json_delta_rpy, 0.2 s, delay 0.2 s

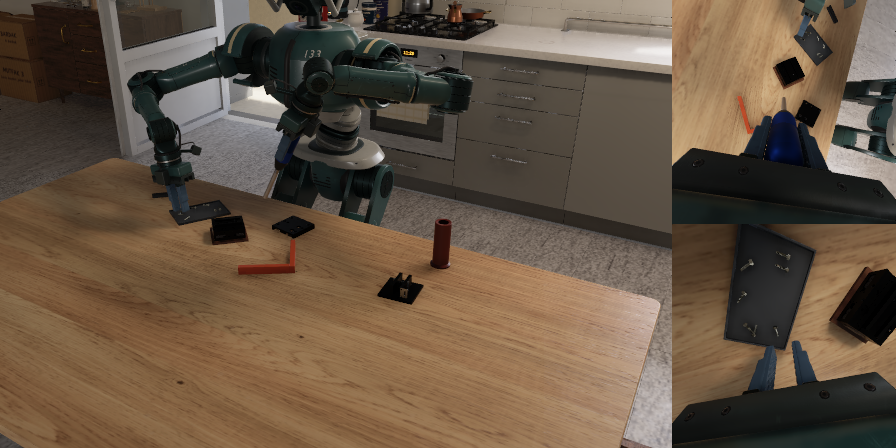R 431 -162 809, 0 17 -99, -2 99 17, 23. L 420 192 1034, -1 -47 -89, -99 -14 8, 35. Base. Camera 1525 1064 1551, -74 -49 -45, -55 83 0

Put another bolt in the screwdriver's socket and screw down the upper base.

{"right": {"position": {"x": -0.2, "y": -0.3, "z": -2.9}, "grip": 0.08}, "left": {"grip": 0.00}}
